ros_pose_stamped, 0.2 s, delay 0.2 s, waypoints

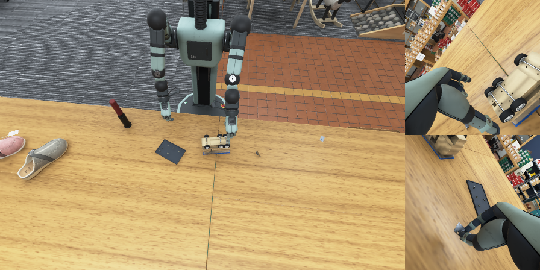R 497 -133 58, 0 0 -100, 97 23 0, 0, tips 14 31 104, 14 45 105, 5 37 54, -9 36 48. L 618 203 147, 0 0 -100, -99 -17 0, 61, tips 12 11 103, 13 -89 104, 5 -37 62, -8 -34 55. Base. Camera 1100 144 983, -48 -7 -87, -12 99 -1
right_pose: {position: {x: 0.4973, y: -0.1329, z: 0.0575}, orientation: {x: -0.620, y: -0.784, z: -0.001, w: 0.001}}
right_gripper: {position: 0.0000}
right_thumb: {thumb_x: 0.0135, thumb_y: 0.0308, thumb_z: 0.1041}
right_index: {index_x: 0.0140, index_y: 0.0452, index_z: 0.1049}
right_middle: {middle_x: 0.0053, middle_y: 0.0371, middle_z: 0.0542}
right_ring: {ring_x: -0.0086, ring_y: 0.0359, ring_z: 0.0481}
left_pose: {position: {x: 0.6179, y: 0.2035, z: 0.1469}, orientation: {x: 0.765, y: -0.643, z: 0.000, w: 0.000}}
left_gripper: {position: 0.0608}
left_thumb: {thumb_x: 0.0124, thumb_y: 0.0105, thumb_z: 0.1032}
left_index: {index_x: 0.0130, index_y: -0.0891, index_z: 0.1038}
left_middle: {middle_x: 0.0053, middle_y: -0.0368, middle_z: 0.0623}
left_ring: {ring_x: -0.0082, ring_y: -0.0338, ring_z: 0.0552}
base: {forward: 0.0000, left: 0.0000, turn_left: 0.000}

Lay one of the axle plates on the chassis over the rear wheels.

right_pose: {position: {x: 0.5037, y: -0.1019, z: 0.1475}, orientation: {x: -0.444, y: -0.896, z: -0.007, w: 0.001}}
right_gripper: {position: 0.0004}
right_thumb: {thumb_x: 0.0148, thumb_y: 0.0375, thumb_z: 0.1021}
right_index: {index_x: 0.0147, index_y: 0.0389, index_z: 0.1029}
right_middle: {middle_x: 0.0052, middle_y: 0.0370, middle_z: 0.0545}
right_ring: {ring_x: -0.0086, ring_y: 0.0351, ring_z: 0.0487}
left_pose: {position: {x: 0.6180, y: 0.2031, z: 0.1470}, orientation: {x: 0.764, y: -0.645, z: 0.003, w: -0.007}}
left_gripper: {position: 0.0605}
left_thumb: {thumb_x: 0.0124, thumb_y: 0.0106, thumb_z: 0.1035}
left_index: {index_x: 0.0130, index_y: -0.0892, index_z: 0.1039}
left_middle: {middle_x: 0.0054, middle_y: -0.0369, middle_z: 0.0615}
left_ring: {ring_x: -0.0081, ring_y: -0.0336, ring_z: 0.0547}
base: {forward: 0.0000, left: 0.0002, turn_left: 0.000}
